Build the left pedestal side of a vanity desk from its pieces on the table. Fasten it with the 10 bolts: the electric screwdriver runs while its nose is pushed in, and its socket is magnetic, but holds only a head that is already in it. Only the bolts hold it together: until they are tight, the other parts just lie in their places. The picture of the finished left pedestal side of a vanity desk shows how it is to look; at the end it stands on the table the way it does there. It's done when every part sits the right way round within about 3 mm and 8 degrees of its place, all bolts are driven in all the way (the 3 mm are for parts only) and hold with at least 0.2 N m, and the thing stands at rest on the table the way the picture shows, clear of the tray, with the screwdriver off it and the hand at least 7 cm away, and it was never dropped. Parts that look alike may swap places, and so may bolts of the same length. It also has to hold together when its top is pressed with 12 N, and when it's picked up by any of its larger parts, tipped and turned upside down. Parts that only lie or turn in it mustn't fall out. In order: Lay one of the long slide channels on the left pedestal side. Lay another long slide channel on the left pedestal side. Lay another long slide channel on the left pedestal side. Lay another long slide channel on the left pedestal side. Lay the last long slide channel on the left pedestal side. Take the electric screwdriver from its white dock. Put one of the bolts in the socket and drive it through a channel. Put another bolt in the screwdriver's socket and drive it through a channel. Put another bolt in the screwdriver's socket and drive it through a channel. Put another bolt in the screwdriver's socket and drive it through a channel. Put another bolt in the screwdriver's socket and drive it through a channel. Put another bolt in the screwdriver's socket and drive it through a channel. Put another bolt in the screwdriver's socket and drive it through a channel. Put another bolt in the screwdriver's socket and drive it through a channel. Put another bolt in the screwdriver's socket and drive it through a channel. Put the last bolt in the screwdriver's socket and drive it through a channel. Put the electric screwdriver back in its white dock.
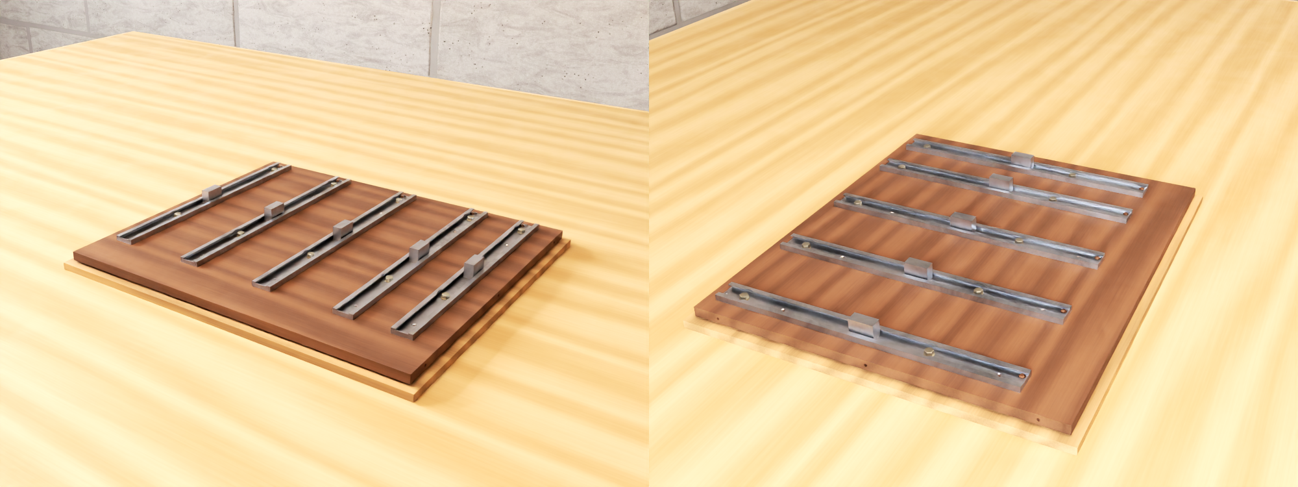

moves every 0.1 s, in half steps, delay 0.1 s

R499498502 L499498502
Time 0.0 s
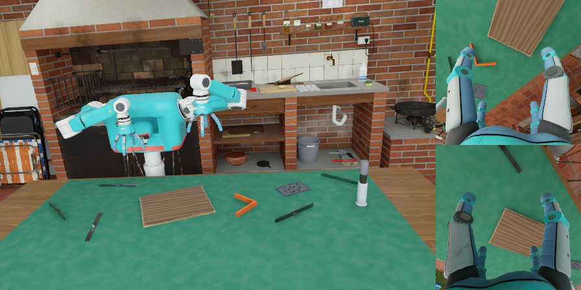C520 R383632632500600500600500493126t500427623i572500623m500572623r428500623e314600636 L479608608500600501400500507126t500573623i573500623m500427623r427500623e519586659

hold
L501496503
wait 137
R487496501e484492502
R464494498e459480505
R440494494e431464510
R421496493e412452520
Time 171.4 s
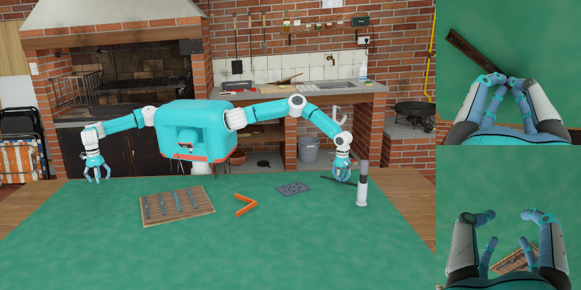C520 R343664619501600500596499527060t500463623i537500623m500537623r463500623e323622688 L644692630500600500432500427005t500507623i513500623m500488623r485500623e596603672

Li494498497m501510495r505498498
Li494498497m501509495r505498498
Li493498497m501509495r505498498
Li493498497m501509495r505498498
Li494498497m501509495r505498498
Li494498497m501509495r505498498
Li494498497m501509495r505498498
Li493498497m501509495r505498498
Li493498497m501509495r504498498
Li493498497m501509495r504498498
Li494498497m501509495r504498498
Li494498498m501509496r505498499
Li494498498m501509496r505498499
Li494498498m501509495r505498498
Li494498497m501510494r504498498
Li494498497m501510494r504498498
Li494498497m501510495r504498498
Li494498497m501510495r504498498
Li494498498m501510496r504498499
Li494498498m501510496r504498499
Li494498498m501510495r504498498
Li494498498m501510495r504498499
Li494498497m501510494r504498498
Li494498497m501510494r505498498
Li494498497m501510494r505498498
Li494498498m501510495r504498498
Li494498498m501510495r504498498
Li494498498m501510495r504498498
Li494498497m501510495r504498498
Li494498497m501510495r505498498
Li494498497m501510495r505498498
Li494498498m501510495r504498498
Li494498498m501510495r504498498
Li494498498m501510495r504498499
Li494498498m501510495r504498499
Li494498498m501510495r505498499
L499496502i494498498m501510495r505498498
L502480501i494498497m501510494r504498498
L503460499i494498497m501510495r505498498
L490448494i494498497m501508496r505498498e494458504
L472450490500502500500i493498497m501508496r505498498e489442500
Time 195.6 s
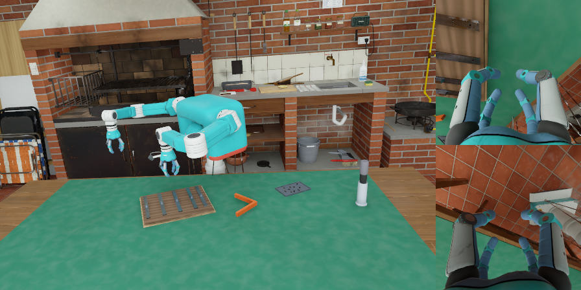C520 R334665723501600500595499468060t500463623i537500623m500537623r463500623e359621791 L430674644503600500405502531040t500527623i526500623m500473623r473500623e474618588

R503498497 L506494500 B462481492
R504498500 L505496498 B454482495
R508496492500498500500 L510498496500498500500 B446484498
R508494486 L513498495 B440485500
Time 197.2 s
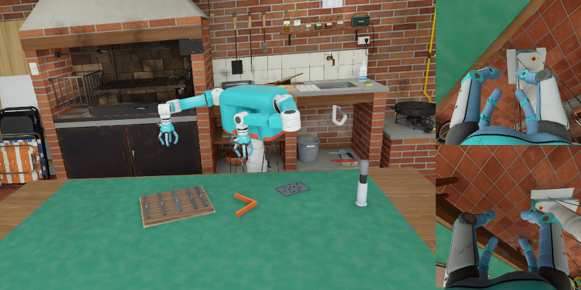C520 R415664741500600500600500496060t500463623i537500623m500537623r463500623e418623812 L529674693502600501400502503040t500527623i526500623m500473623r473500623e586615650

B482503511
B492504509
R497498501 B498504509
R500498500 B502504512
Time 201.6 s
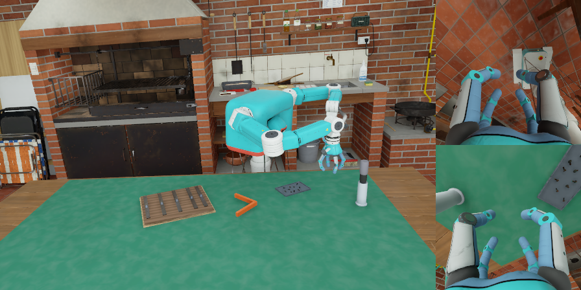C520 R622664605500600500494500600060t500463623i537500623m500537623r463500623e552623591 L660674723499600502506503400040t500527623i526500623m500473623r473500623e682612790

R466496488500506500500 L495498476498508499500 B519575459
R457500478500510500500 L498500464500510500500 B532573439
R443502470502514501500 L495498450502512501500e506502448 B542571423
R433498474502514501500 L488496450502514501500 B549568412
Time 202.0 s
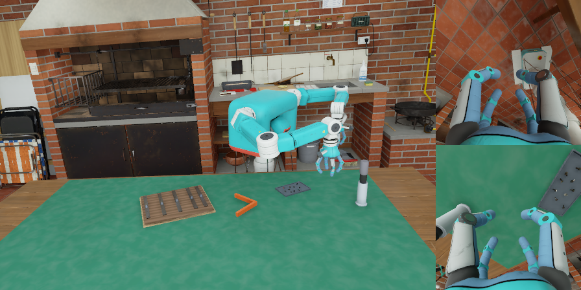C520 R616664594501600500505500600060t500463623i537500623m500537623r463500623e545623583 L665674708500600502495502400040t500527623i526500623m500473623r473500623e692614774

R440498482500512500500 L485496457500512500500 B554564408
R456498486499508502500 L483498467500508500500 B556560405
R466496488499504502500 L484496476500504500500 B556556405
R478498491 L485498485 B552553411
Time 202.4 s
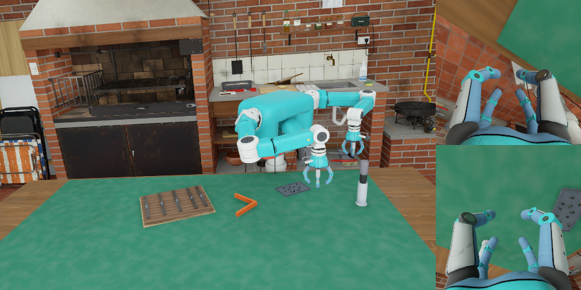C520 R598664573501600500529500596060t500463623i537500623m500537623r463500623e524622575 L673674672500600502472502404040t500527623i526500623m500473623r473500623e715615725

R494496493500498500500 L487496499498498499500 B545550422
R515496491500494500500 L494496510498494499500 B535548434
R527494492500492500500 L500496520498492499500 B522546448
R538492496498490499500 L505494530500490500500
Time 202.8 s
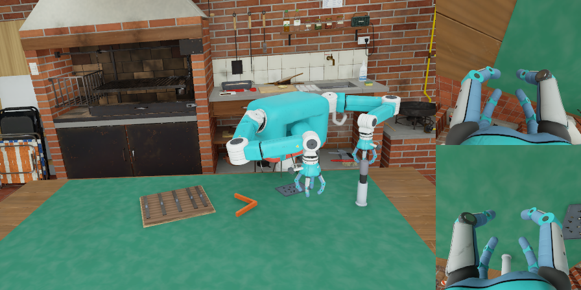C520 R584665554500600500545500589060t500463623i537500623m500537623r463500623e515622572 L675674638500600503456502410040t500527623i526500623m500473623r473500623e727615688

R544494499498488499500 L508494534500488500500
R546498493500488500500 L510496532500488500500
R573500491500484500500 L526500541500484500500
R564496496500486500500 L522500540500486500500
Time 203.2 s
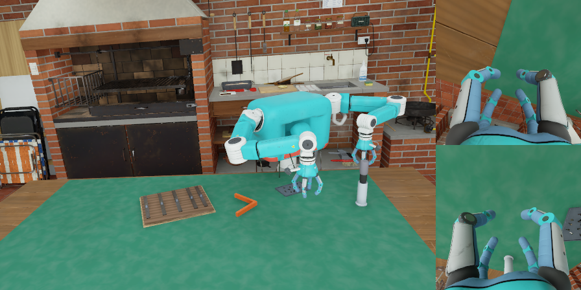C520 R584664552501600500544499590061t500463623i537500623m500537623r463500623e517623576 L674673637501600502456502410040t500527623i526500623m500473623r473500623e730615682

hold
R493498501 L494496500500500500500
R489500500498502499500 L496498494
R493498501 L500498496500502500500
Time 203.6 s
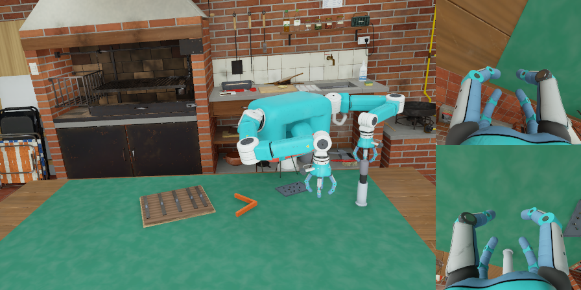C520 R594664552500600501537499593061t500463623i537500623m500537623r463500623e526623573 L677674643500600502463502407040t500527623i526500623m500473623r473500623e732614689

R495496502
R499496502 L499498502500500500500 B500500500
hold
hold
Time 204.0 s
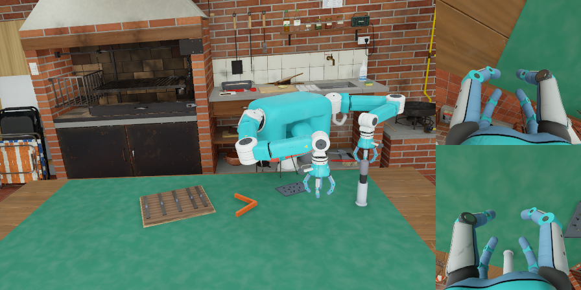C520 R593664551500600500538500593061t500463623i537500623m500537623r463500623e525623573 L677674642500600502463502407040t500527623i526500623m500473623r473500623e731614689

R494498500 L496496500
R494500500
L499496502
R503496503
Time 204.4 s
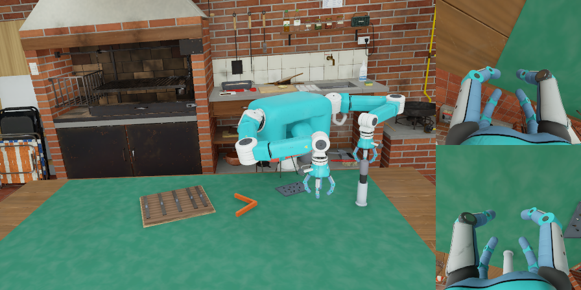C520 R593664551501600500538500593061t500463623i537500623m500537623r463500623e524623573 L677674642500600502463502407040t500527623i526500623m500473623r473500623e731614689

L501498503
hold
R499496502
hold
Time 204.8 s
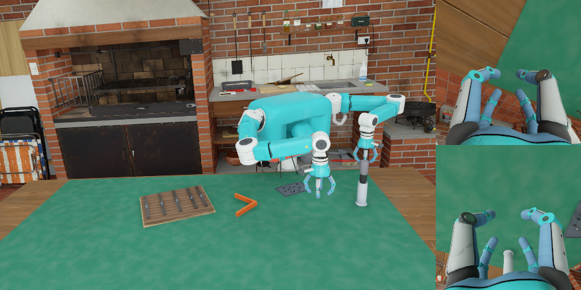C520 R593664551501600500538500593061t500463623i537500623m500537623r463500623e525623573 L677674642500600502463502407040t500527623i526500623m500473623r473500623e732614689

hold
hold
hold
hold
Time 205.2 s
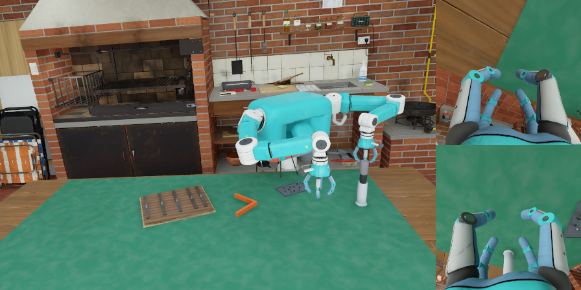C520 R593664551501600500538500593061t500463623i537500623m500537623r463500623e525623573 L677674642500600502463502407040t500527623i526500623m500473623r473500623e732614689

hold
hold
hold
hold
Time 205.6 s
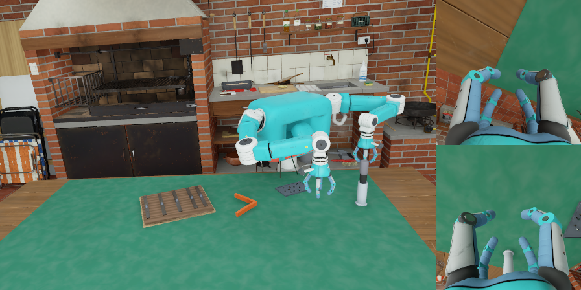C520 R593664551501600500538500593061t500463623i537500623m500537623r463500623e525623573 L677674642500600502463502407040t500527623i526500623m500473623r473500623e732614689

hold
hold
hold
hold
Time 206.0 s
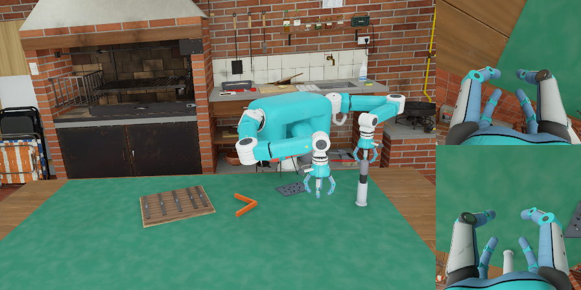C520 R593664551501600500538500593061t500463623i537500623m500537623r463500623e525623573 L677674642500600502463502407040t500527623i526500623m500473623r473500623e732614689

hold
hold
hold
hold
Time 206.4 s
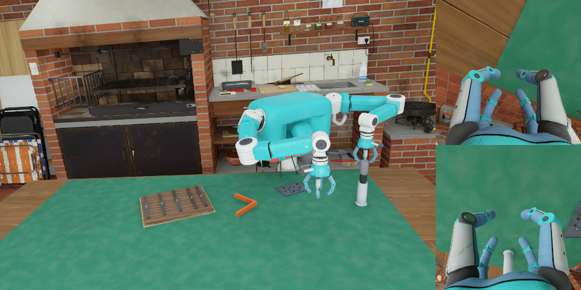C520 R593664551501600500538500593061t500463623i537500623m500537623r463500623e525623573 L677674642500600502463502407040t500527623i526500623m500473623r473500623e732614689

hold
hold
R501494503500502500500t500497500i503500500m500503500r497500500
R516478509500512500500t500489500i512500500m500512500r488500500
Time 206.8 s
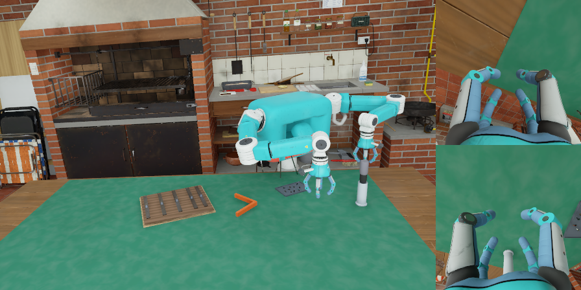C520 R593664551501600500538500593061t500463623i537500623m500537623r463500623e525623573 L677674642500600502463502407040t500527623i526500623m500473623r473500623e732614689

R534460516500524500500t500489500e530474495
R551440523500538500500e544452492
R561428530500548500500e554436494
R567422532500552500500e561428499
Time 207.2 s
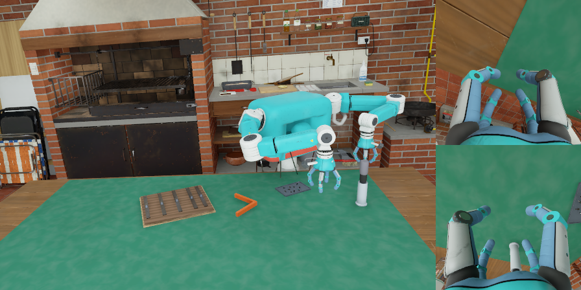C520 R598659554501600500549500587079t500454624i546500623m500546623r454500623e531618572 L677674642500600502463502407040t500527623i526500623m500473623r473500623e732614689

R568418528500554500500e567426506
R569428531500550500500
R576438536500544500500e577450517
R586462538500530500500e581456523 Le500504500
